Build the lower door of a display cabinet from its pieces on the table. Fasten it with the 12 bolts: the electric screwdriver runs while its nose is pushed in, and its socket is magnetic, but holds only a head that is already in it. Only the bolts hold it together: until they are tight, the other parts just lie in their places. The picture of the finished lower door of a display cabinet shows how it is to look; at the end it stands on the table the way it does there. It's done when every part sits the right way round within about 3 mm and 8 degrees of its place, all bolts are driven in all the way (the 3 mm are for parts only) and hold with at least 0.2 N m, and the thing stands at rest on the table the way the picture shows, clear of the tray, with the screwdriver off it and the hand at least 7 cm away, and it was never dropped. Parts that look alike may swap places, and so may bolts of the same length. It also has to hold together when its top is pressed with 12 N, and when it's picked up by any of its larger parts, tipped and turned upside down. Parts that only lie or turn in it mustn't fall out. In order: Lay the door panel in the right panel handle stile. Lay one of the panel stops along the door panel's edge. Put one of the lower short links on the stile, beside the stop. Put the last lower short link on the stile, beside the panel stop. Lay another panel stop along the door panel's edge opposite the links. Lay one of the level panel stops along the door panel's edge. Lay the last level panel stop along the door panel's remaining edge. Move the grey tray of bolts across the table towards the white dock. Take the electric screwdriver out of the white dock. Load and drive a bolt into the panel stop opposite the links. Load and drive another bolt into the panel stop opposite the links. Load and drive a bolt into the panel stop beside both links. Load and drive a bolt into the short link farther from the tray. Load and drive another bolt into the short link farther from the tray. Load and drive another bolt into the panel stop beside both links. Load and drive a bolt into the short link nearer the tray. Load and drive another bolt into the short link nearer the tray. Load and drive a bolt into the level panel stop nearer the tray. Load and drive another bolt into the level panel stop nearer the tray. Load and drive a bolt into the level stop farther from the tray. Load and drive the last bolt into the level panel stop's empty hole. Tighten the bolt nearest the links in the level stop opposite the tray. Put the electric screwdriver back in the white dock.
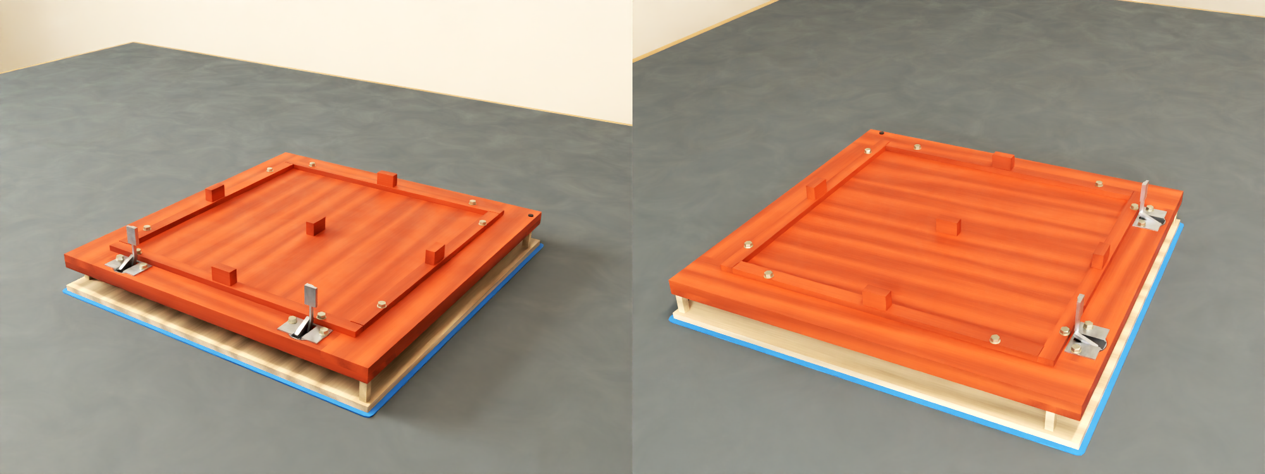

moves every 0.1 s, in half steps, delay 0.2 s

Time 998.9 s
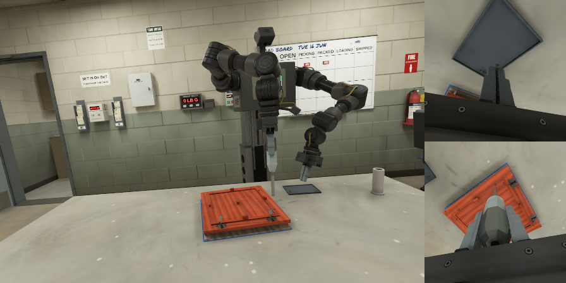C510 R549545421501600499472500404034e509452463 L598595473461591486526497404002e677503500

L466490479440582518500e512498503
L466488479436578515500
L464488480431576513500
L463490482426572511500
L465490481423566510500
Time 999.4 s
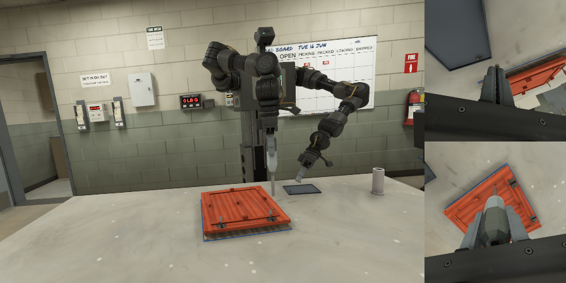C510 R549545421501600499472500404034e509452463 L590593468439576479466451419002e679502500

L466488481418564510500e492532515
L466488481416558509500e492546521
L469490481410554507500
L469488481408548506500e482548522
L468486480405544505500
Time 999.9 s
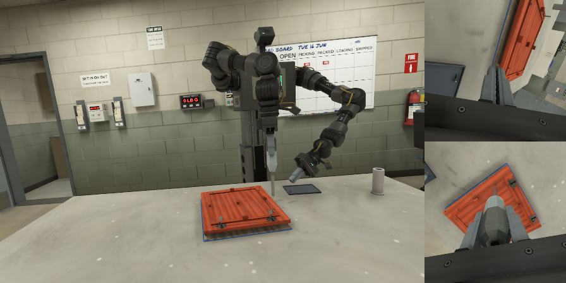C510 R549546421501600499472500404034e509452463 L580590462418551473445417507002e676510504

L467488482405536505500e465550523
L468488484402530504500
L466488485402526502500
L472488487410520503500
L475490490423514501500
